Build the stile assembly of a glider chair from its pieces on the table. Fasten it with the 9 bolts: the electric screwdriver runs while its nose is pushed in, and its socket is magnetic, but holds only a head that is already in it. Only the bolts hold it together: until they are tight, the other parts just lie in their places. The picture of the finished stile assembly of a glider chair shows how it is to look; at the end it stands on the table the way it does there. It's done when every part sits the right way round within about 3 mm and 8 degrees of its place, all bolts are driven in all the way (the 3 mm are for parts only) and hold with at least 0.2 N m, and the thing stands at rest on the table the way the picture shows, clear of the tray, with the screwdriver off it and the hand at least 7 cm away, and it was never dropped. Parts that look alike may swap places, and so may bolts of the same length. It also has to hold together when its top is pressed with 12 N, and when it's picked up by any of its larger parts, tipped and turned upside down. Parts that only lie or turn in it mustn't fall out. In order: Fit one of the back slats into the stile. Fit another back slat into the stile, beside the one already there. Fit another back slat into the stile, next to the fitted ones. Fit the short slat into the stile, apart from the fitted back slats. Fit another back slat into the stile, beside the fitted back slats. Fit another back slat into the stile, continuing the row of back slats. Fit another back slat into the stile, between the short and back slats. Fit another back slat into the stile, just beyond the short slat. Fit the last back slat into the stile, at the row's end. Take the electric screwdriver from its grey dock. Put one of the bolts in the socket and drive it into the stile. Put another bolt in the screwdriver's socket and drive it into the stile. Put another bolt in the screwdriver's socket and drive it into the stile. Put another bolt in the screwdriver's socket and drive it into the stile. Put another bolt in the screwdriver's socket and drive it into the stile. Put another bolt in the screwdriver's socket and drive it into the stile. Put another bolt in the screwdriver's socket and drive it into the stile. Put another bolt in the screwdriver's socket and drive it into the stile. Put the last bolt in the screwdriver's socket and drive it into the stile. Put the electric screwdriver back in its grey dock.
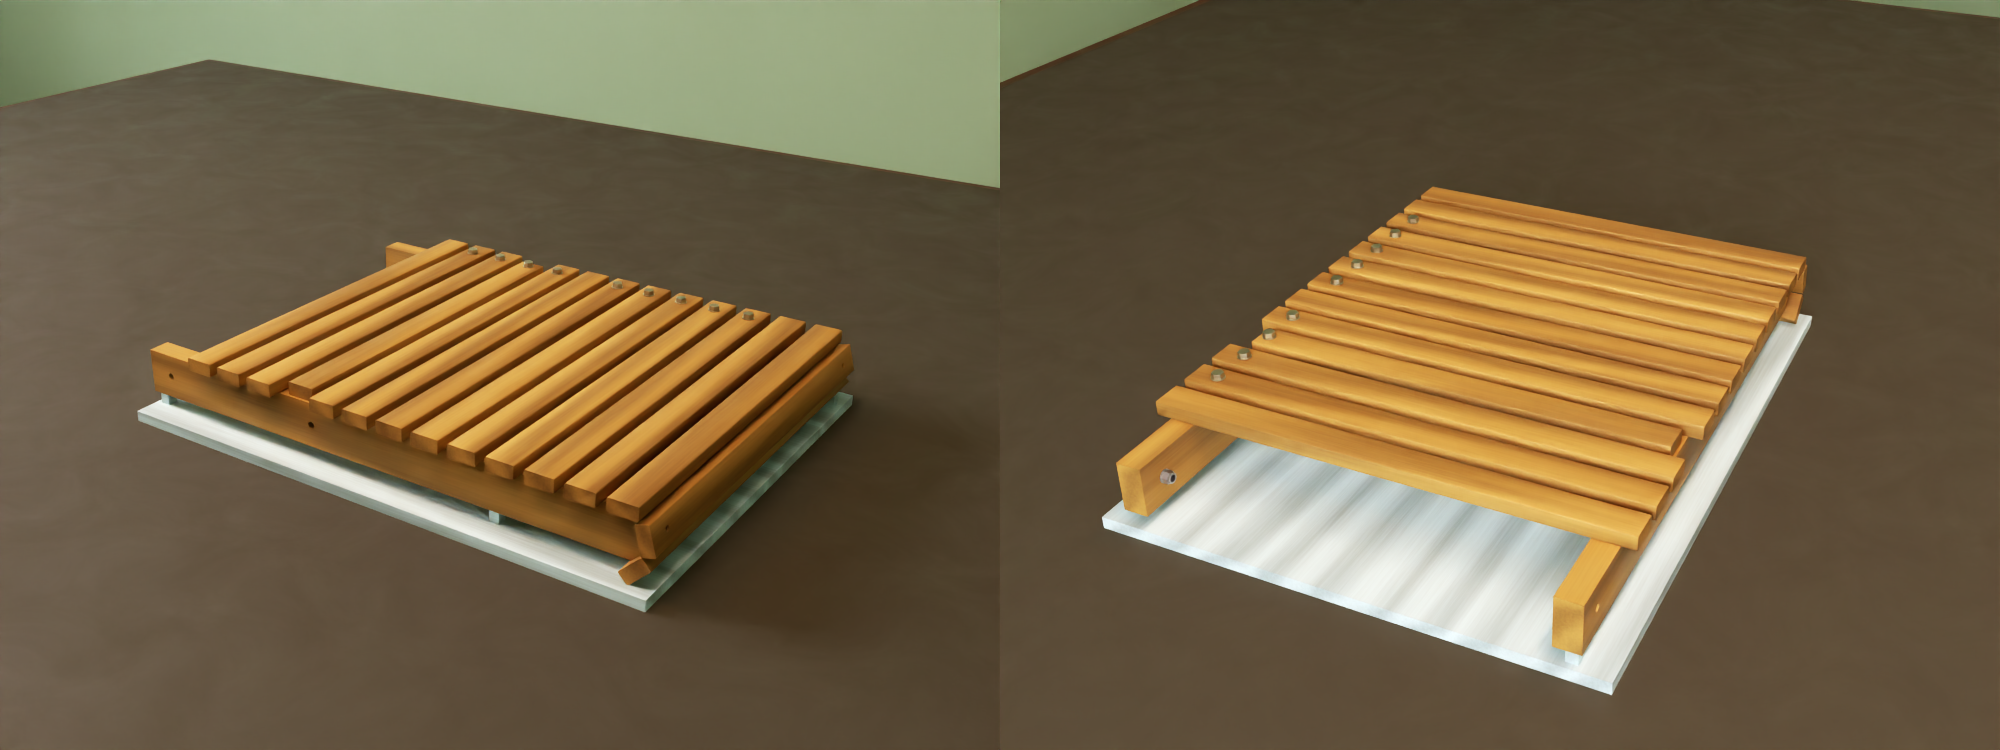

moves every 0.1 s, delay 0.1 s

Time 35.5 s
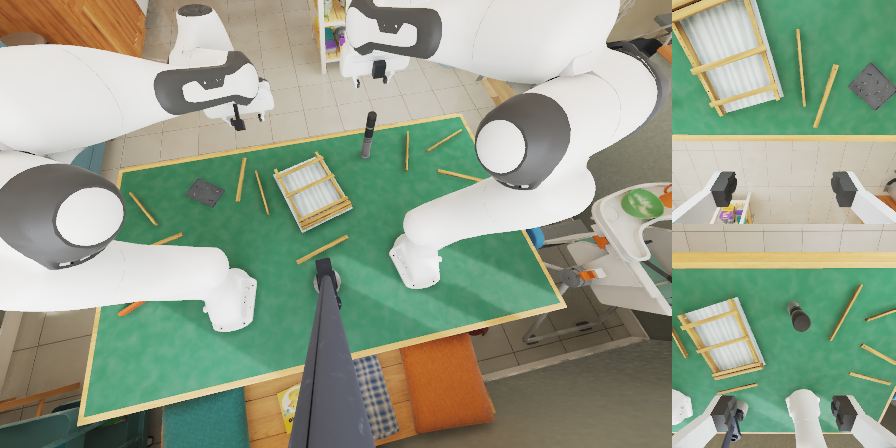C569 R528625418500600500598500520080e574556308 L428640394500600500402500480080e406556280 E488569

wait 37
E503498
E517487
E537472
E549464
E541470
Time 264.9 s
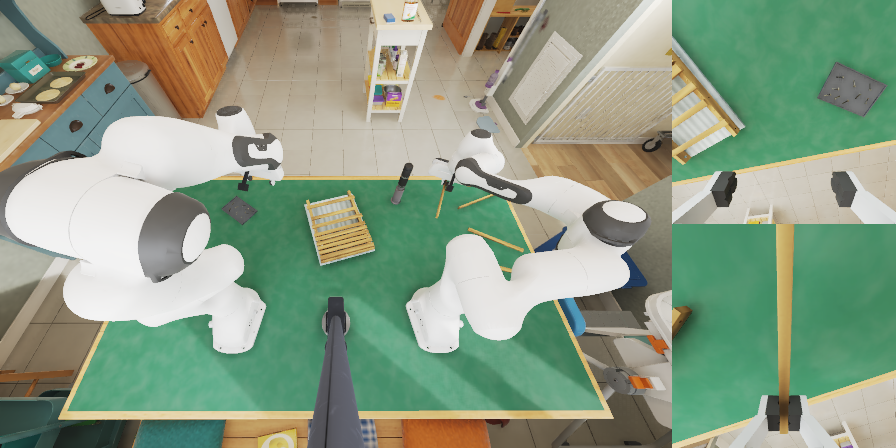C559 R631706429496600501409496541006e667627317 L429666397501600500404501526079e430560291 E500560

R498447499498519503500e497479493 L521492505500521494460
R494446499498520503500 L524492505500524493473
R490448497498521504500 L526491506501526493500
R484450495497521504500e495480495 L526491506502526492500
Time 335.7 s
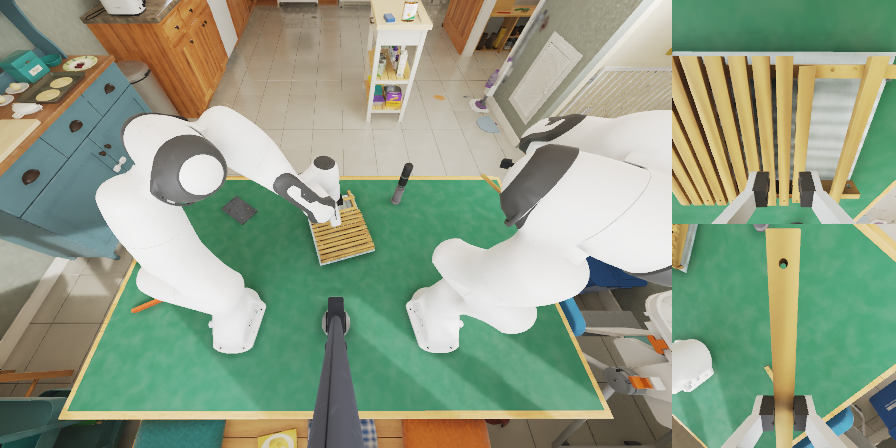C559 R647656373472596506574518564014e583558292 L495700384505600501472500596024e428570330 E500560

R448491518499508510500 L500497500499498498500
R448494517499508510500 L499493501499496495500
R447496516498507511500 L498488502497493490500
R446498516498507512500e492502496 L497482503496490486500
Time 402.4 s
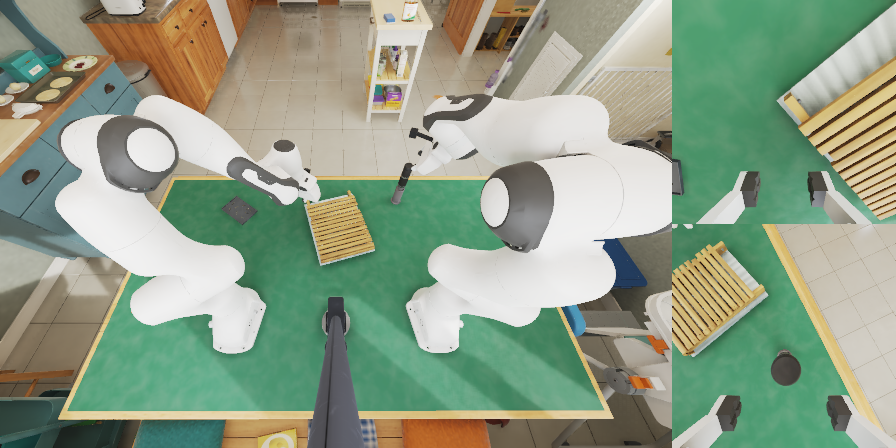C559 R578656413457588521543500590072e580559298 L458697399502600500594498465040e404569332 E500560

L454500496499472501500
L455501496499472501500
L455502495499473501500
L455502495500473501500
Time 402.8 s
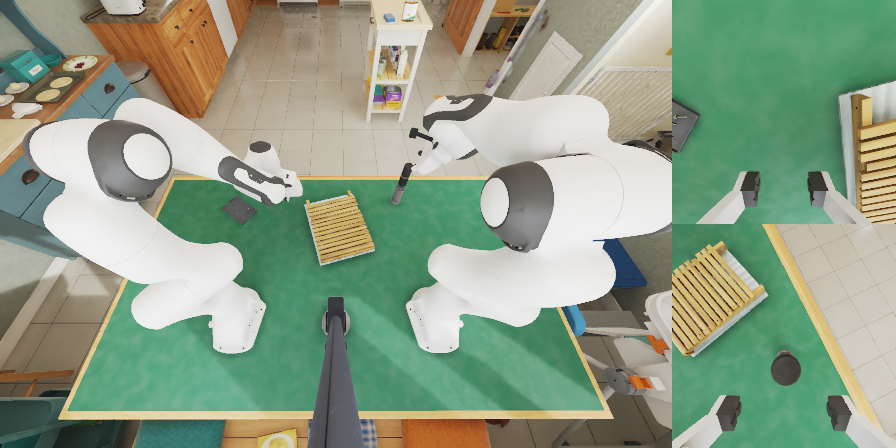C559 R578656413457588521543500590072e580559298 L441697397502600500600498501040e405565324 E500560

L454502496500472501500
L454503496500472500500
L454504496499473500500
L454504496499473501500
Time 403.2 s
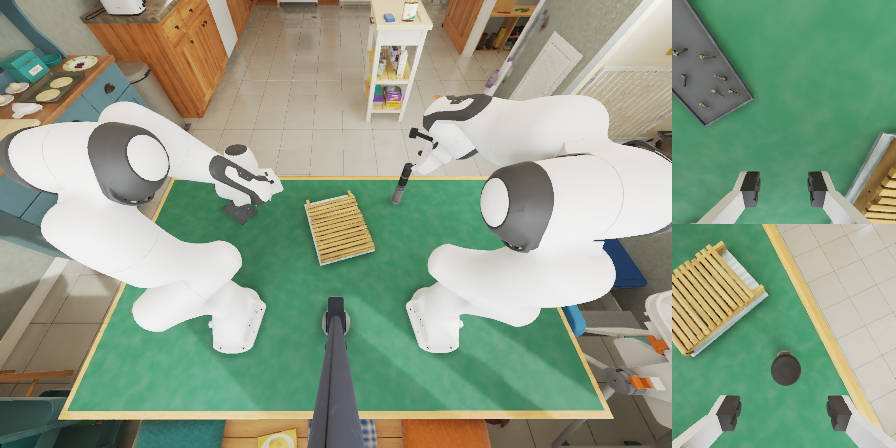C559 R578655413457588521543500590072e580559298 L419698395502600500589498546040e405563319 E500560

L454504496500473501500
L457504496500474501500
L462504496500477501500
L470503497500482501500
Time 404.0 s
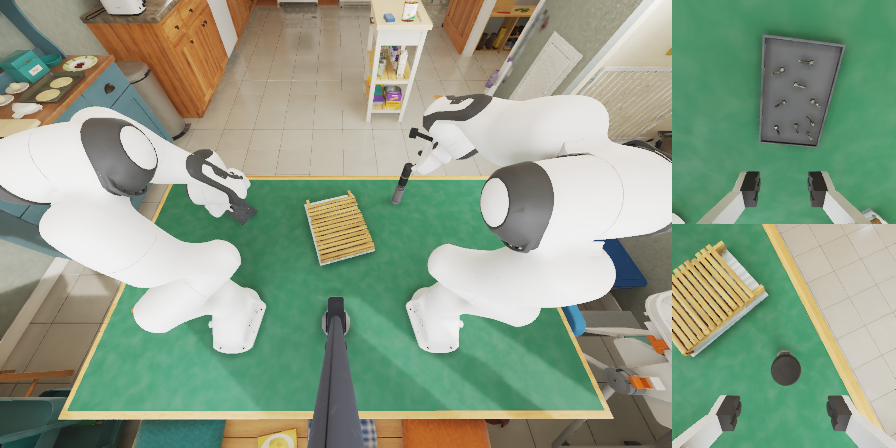C559 R578655413457588521543500590072e580559298 L392701393500600500550500587040e398563318 E500560

L501500500
hold
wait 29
L500500500500500500471
R499503501 L499499501500497500500
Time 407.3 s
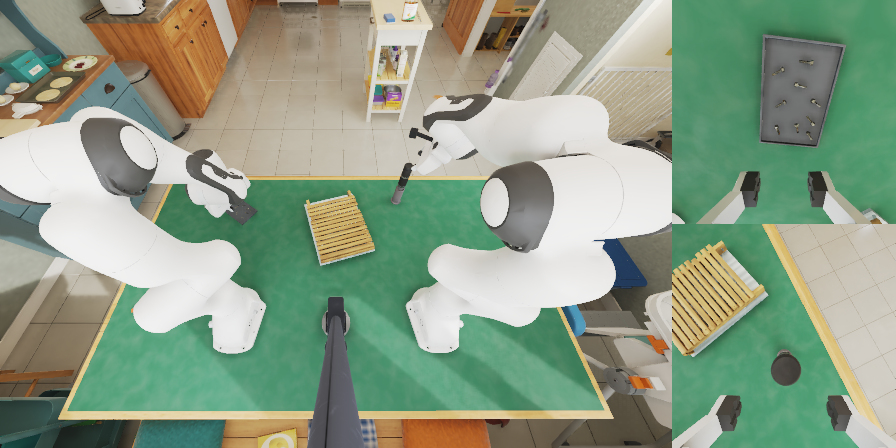C559 R578655413457588521543500590072e580559298 L392701393500600500550500587040e398563319 E500560

R498508501 L498498503500493500500
R496516502 L496497506500486500500
R494522504 L494497509500480500500
R494524504 L493498511500476500500
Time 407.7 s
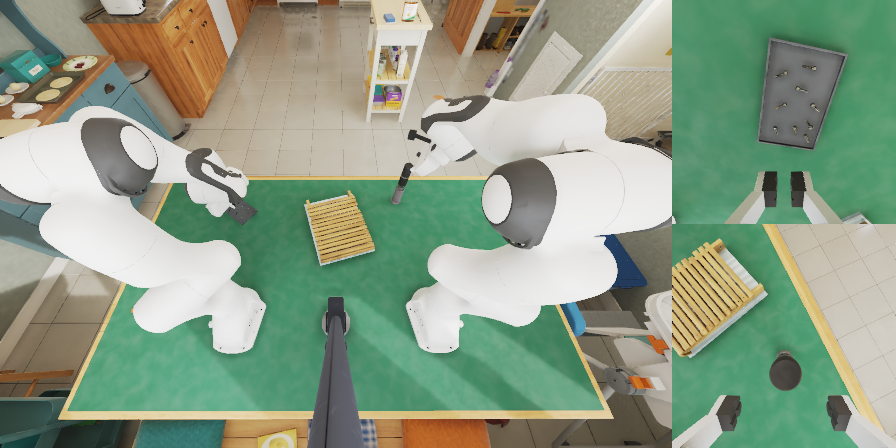C559 R577658414457588521543500590072e581559300 L391700394500600500543500590011e398564319 E500560

R494522504 L493501511500474500500
R494517504500500500500 L492505511500473500500
R494513503500500500460 L492510512500473500500
R496508502500500500460 L492515512501473500500
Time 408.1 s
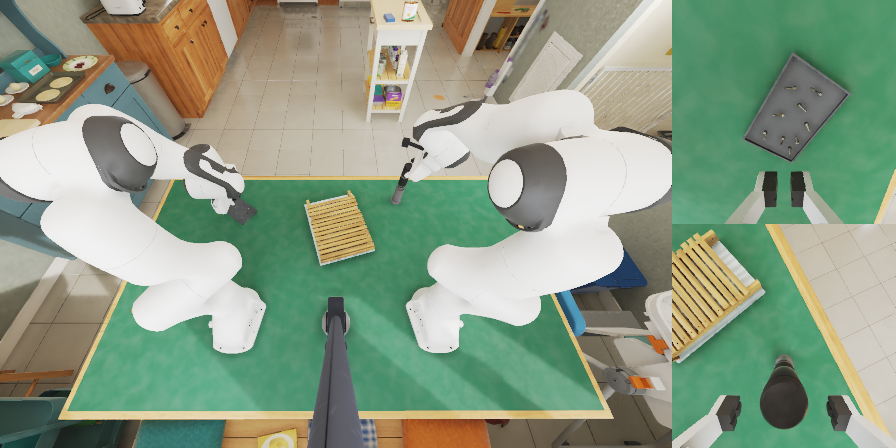C559 R574668415457588520543500590072e586560307 L388701399500600500503500600011e395565322 E500560

R497506501500500500460 L493520511501474500500
R499503501500500500460 L493523511501474500500
R499501500500500500460 L494525510500475500500
R500500500500500500490 L495522508500480500500
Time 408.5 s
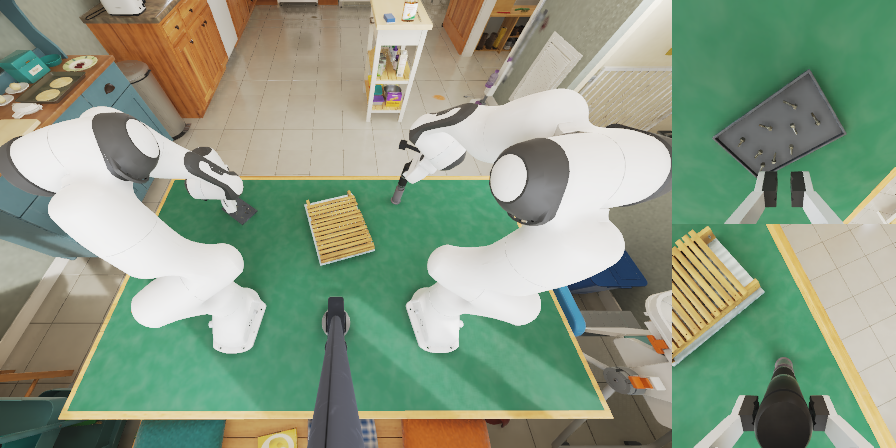C559 R573671416457588520543500590042e587560310 L385707403500600500468500595011e390570330 E500560

R500500500500500500490 L496516506500487501500
R500500500500500500490 L498508504501493501500
hold
hold
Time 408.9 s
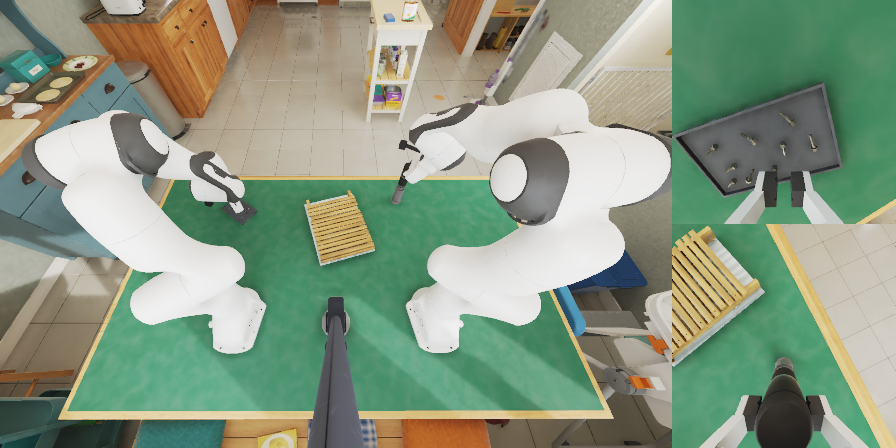C559 R573671416457588520543500590036e587560310 L383716407499600500444500583011e389575337 E500560

hold
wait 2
R500497500
R500493500
R500486500
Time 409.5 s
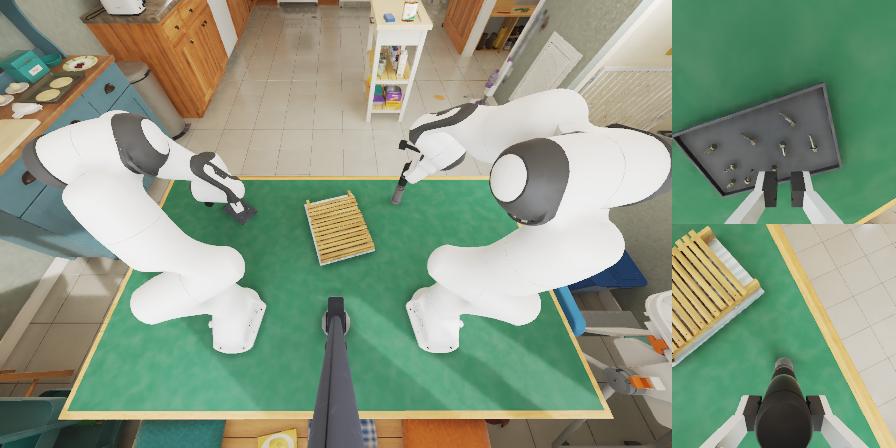C559 R573671416457588520543500590036e587560309 L383716407499600501443499582011e389575337 E500560

R501479500
R501473501
R500469501
R500466500
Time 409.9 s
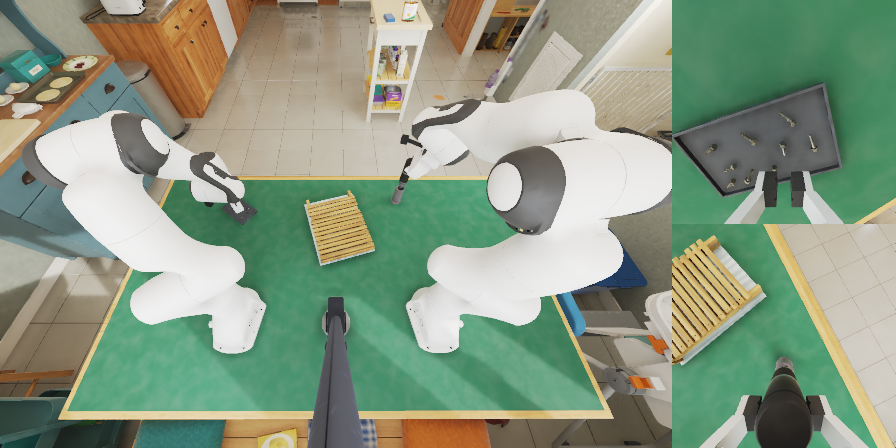C559 R573665416457588520543500590036e584559304 L383716407499600501443499582011e389575337 E500560

R500463500
R500462500
R501464500
R500471500
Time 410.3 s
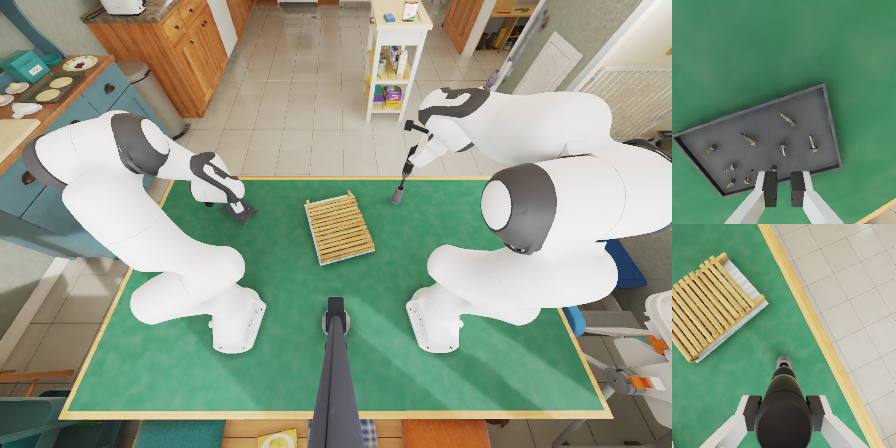C559 R573648416457588520543500590036e579559296 L383716407499600501443499582011e389575337 E500560

R500480500
R500490500
hold
hold
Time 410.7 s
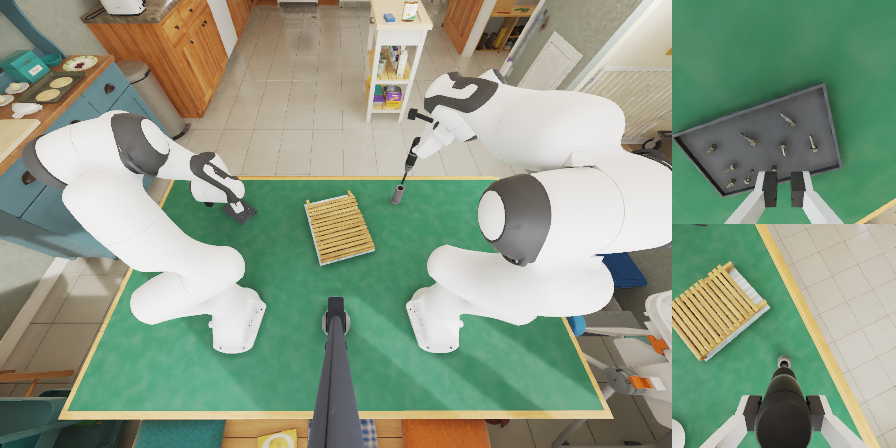C559 R573639416457588520543500590036e577559293 L383716407499600501443499582011e389575337 E500560

R500499500
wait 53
R499497500 L500501500
R494489501500498500500 L500504500
R487478502500496499500 L500507500
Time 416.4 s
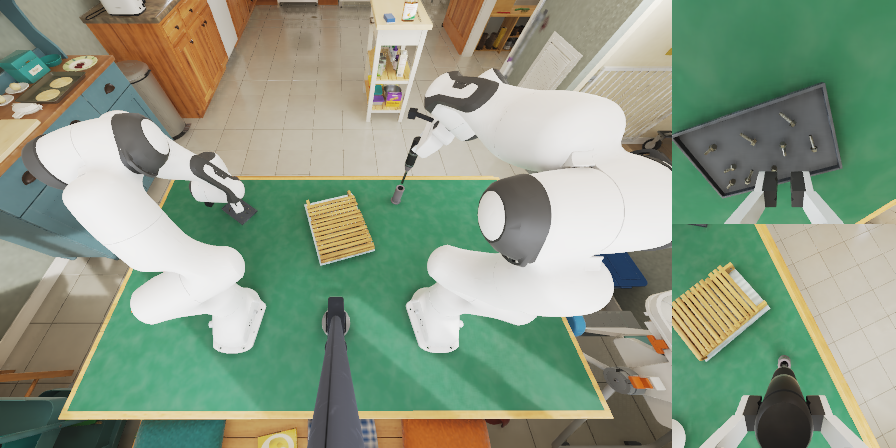C559 R572639416457588520543500590036e577559293 L383716407499600501443499582011e389575337 E500560

R479466503500494498500 L500511500499499500500
R472458503500492498500 L500512500
R469455504500491499500e496501500 L500510500
R469455504500490499500 L499507500
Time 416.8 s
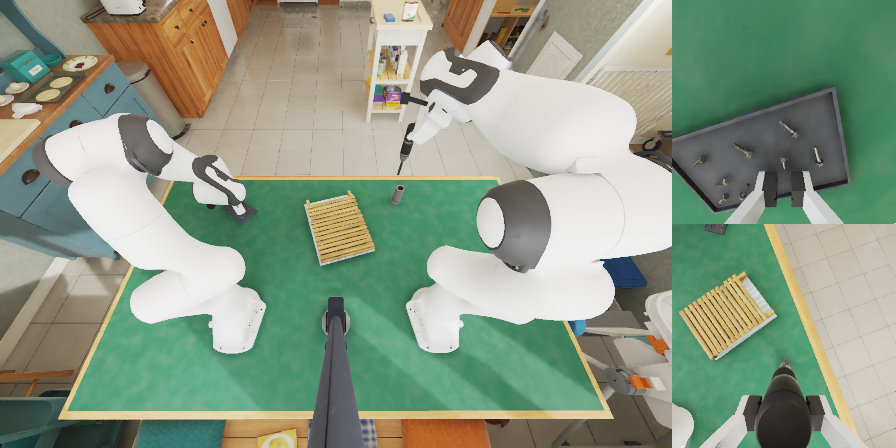C559 R564627417458589516535500594036e576559291 L383720407499600500443500582011e388578340 E500560

R468457505500490499500 L500504500
R466458505500490500500 L500502500
R464460505500490500500
R463462505500489500500 L500502500
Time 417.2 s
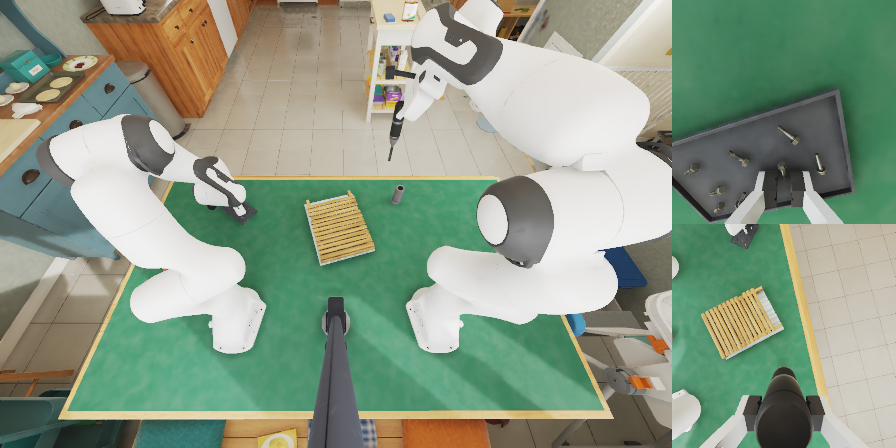C559 R550609419457590510521500598036e577559294 L383722407499600500443499582011e387579342 E500560

R460465505500488500500
R457470506500487500500
R453476506500486500500 L500501500
R451484506500485501500
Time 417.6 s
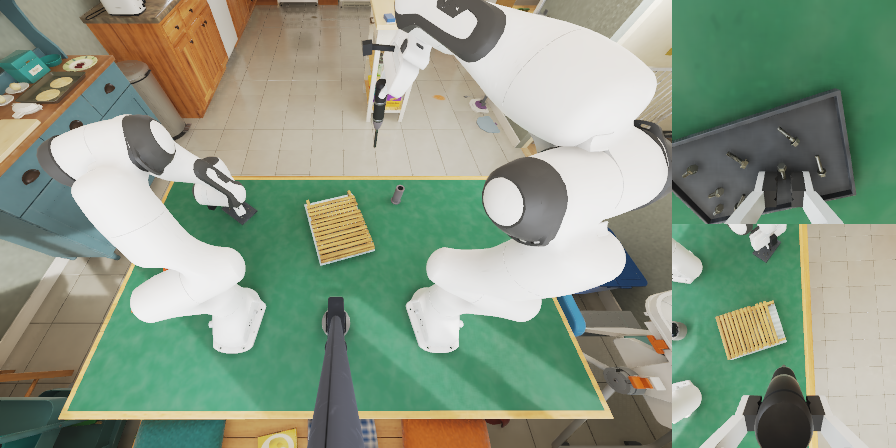C559 R531593421458591501501500600036e581559303 L383722407499600500443500582011e387579342 E500560

R449494506500485502500
R448505507499485502500
R449514507499486502500
R452521507500487502500
